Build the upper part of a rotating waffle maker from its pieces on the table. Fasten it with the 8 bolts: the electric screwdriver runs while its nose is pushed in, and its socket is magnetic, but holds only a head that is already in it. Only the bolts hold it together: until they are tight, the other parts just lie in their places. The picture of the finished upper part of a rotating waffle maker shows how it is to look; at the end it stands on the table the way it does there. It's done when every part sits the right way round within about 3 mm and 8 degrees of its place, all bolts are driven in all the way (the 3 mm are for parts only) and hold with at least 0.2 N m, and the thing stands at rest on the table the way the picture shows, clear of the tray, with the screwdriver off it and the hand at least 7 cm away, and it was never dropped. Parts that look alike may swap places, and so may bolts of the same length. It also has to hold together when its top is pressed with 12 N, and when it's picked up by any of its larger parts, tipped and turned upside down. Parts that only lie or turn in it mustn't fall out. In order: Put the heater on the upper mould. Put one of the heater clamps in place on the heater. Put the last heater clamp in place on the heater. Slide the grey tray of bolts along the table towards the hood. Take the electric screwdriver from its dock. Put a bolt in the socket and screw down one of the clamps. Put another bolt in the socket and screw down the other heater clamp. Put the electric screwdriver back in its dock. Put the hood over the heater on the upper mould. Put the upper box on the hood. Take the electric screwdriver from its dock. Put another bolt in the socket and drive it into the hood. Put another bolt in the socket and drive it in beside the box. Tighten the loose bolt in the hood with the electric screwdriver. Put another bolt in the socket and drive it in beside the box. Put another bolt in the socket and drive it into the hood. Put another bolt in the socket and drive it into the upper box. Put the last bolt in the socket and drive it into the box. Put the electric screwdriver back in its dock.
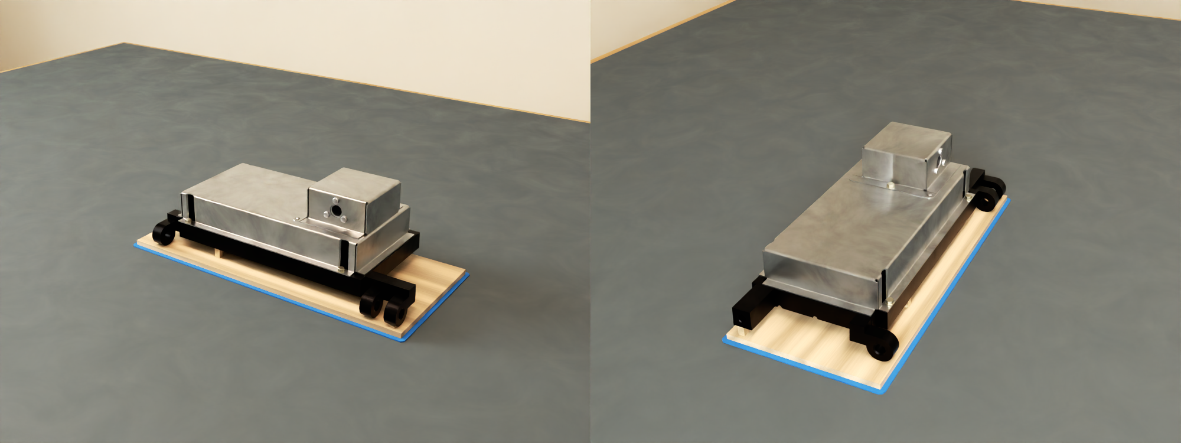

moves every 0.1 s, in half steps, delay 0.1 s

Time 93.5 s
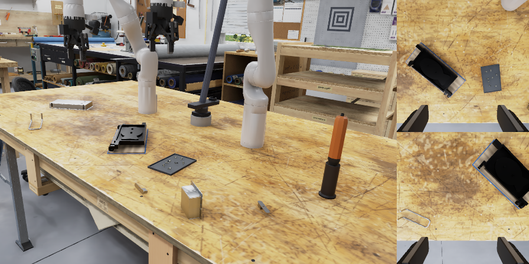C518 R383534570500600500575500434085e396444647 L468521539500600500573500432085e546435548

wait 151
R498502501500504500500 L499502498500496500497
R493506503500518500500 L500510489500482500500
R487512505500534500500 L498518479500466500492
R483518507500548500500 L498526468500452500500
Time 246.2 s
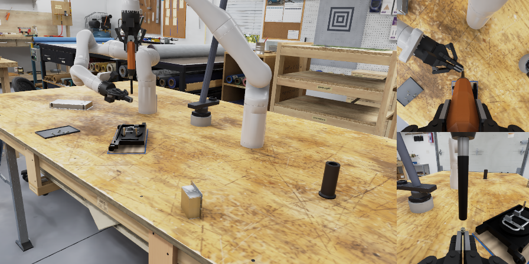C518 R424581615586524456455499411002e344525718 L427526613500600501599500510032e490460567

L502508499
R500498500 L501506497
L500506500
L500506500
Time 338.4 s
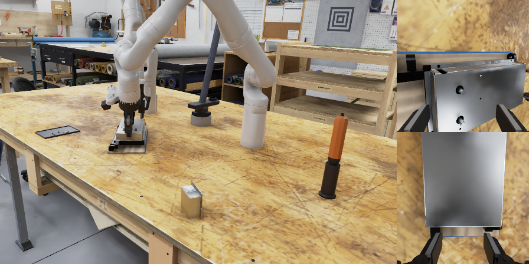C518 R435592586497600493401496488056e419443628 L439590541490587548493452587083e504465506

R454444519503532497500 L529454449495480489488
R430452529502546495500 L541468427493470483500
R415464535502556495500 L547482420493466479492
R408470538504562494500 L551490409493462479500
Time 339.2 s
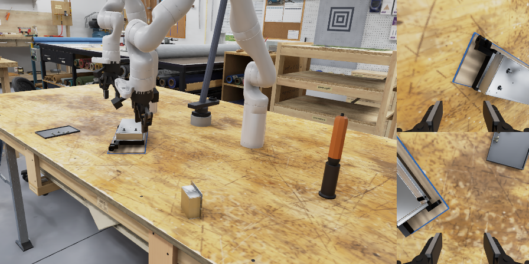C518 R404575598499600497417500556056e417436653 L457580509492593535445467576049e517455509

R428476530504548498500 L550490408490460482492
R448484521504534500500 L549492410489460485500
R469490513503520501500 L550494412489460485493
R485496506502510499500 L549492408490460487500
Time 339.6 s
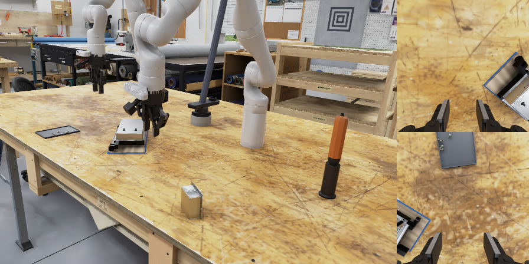C518 R391570604500600499437500578056e417436655 L466579492494596528424478561036e519454510

L549490408490460487492
R500502500 L551492409490460487500
L550494412489460489500
L551494409488460492500
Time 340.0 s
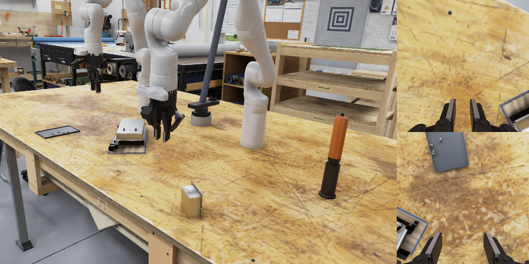C518 R389570604500600500441500580056e416436655 L477577473496598519407489536020e521454508

L549492410488460492500
L551492409490458491500
L551492409490458491503
L551492409489458494500
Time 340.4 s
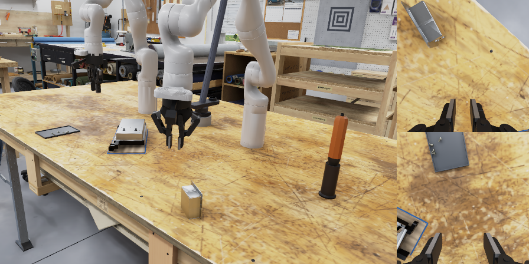C518 R389570604500600500440500580056e416436655 L488575453498599510400497507019e522456505

L550490412488460496500
L551494418488462496495
L539500432490470498500
L524510458495482498500
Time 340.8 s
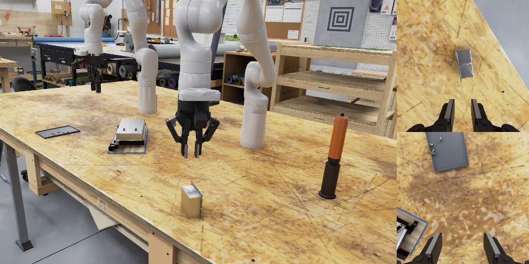C518 R389570604500600500440500580056e416436655 L499573435499600502403500477022e523459500

L511518480497490499500
L501512493497496499500
hold
hold
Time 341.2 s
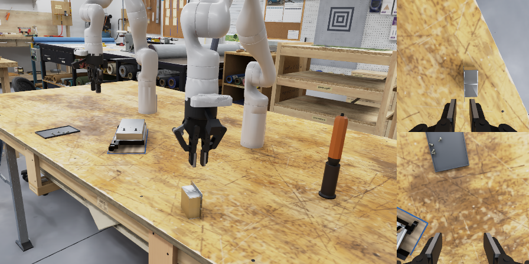C518 R389570604500600500440500580056e416436655 L503576429500600499405500468018e523461497

hold
hold
hold
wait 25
L499512498
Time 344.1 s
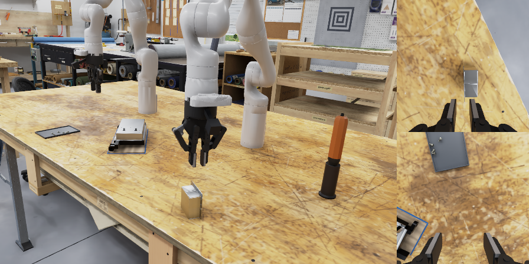C518 R389570604500600500440500580056e416436655 L503576429500600499405500468018e522461497

L498528496
L498542496
L498544496500498500500
L498544496
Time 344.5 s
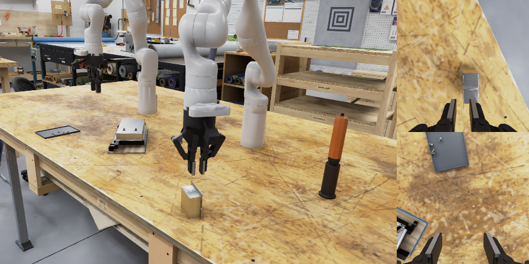C518 R389570604500600500440500580056e416436655 L502582428501600499405500468018e521463495

L500544500
L500534500
L500524500
L500516500
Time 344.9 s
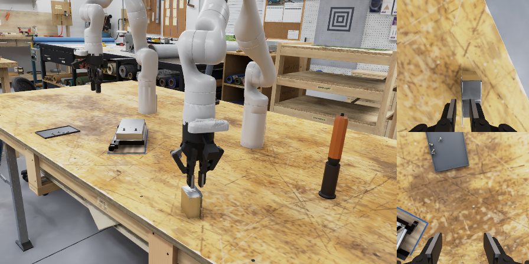C518 R389570604500600500440500580056e416436655 L502590428501600499406500467018e520467492

hold
hold
hold
hold
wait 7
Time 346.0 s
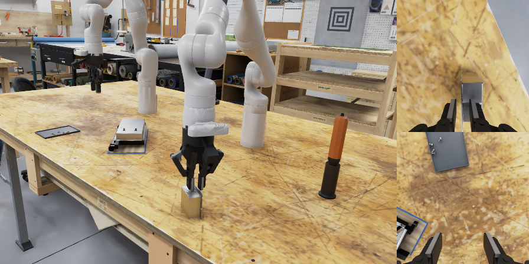C518 R389570604500600500440500580056e416436655 L502591428500600499406500467018e519467491

L500500500500500500482
hold
hold
hold
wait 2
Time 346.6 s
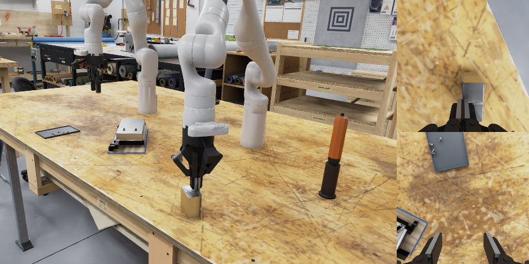C518 R389570604500600500440500580056e416436655 L502591428500600499406500467000e519467491

hold
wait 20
R502500499500500500504 L500498500
R508498488499508492500 L501484502
R519498473499518481508 L501464502
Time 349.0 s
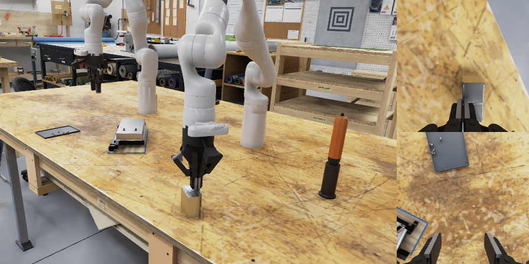C518 R389570604501600500441500581060e416436655 L502591428501600500406500467001e519467491

R529496455499532466500e441516479 L493440509
R539494443499540455507 L487430525
R541494433502546447500 L472438548503504503500
R546492429507546443506 L464456569506510504500
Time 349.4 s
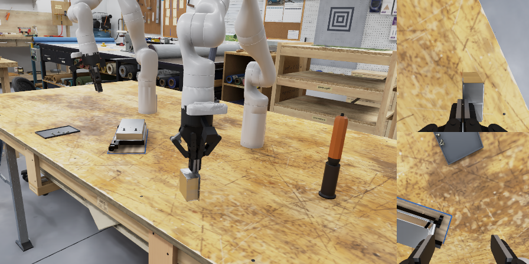C518 R397568592530595496469514594072e402441649 L499577433499600500405499468001e521460499

R546492429510546442500 L455476586508514508500
R546494427514544440503 L451480590508514510500
R544494428520542438500 L453482591508514510500
R546494429524538438500 L454486593508516510500
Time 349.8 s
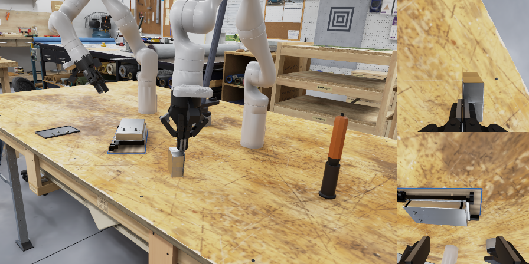C518 R405567579560579490502511599083e388449640 L491573449495600505403496476001e523454507

R548492428526534437500 L453486591509516511500
R549490425527530439500 L453488591509516511500
R545490425523524451500 L452486589509516511500
R544492430518514464500 L451486590509516511500
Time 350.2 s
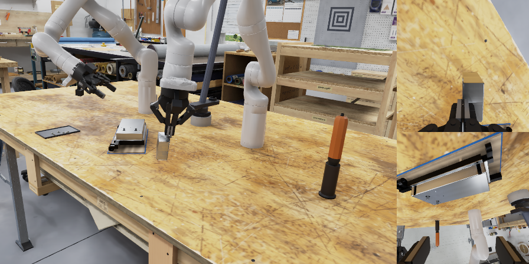C518 R415566564585550486525485596083e371466628 L481570469488599511401489488001e525449515

R534494447509506479500 L453488591509514511500
R522498465 L453488591507514512500
R510498483499502498500 L455484590505516513500
L453484591507516512500
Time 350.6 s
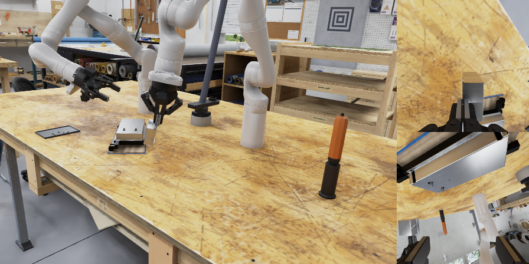C518 R421565554590540485526476593083e368475619 L470568488481597518402481498001e527445521

L453486591508514514500
L453488591506514515500
L453486591506514515500
L451486592505516513500
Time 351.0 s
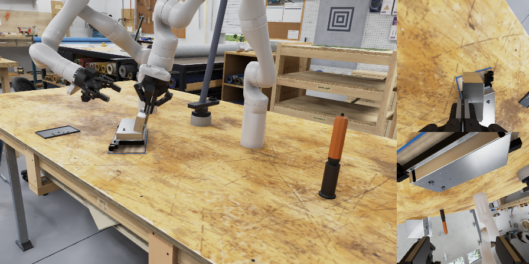C518 R422565554590540484527476593083e368476618 L460565508474593525404472508001e529443527

L452488589505514513500
L452486589505512513500
L453488591505510511500
L453486591503508507500
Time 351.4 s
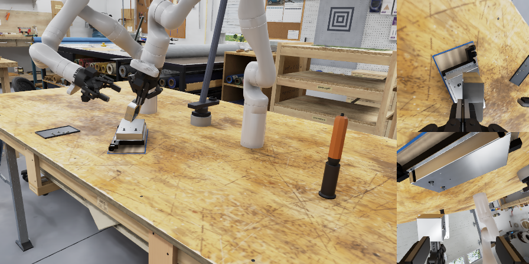C518 R422565554590540484527476593083e368475619 L450563527469590531408463516001e529442531

L457488585502504504500
L461488573
L471490555
L480494536
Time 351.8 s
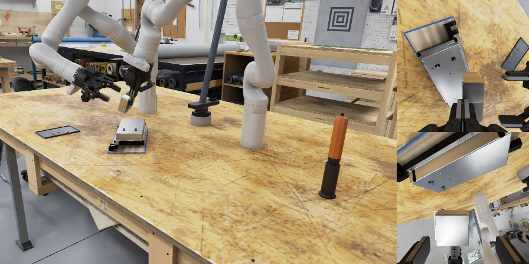C518 R422565554590540484527476593083e368475619 L441560544468589533410461518001e526441536

L490496517
L498498505501500502500
hold
hold
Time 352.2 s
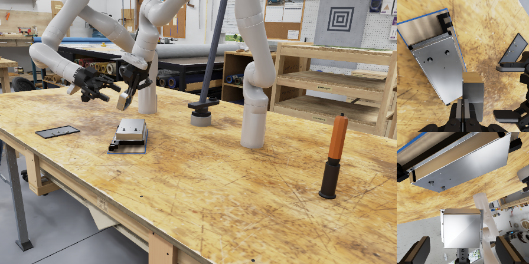C518 R422565554590540484527476593083e368475619 L439560548467589532410460518001e526441537

L500500500
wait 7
R504500498
R514504496
R524506495
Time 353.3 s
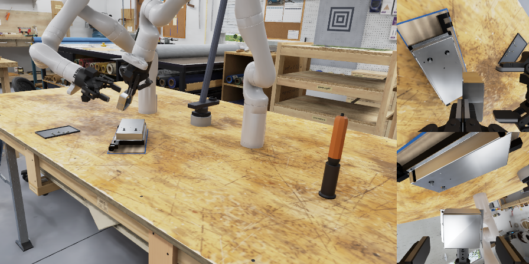C518 R423565554590540484527476593083e369475618 L439560547467589532410460518001e526441537

R529510492e500506494
R529510492499500498500
R530512494
R526510496
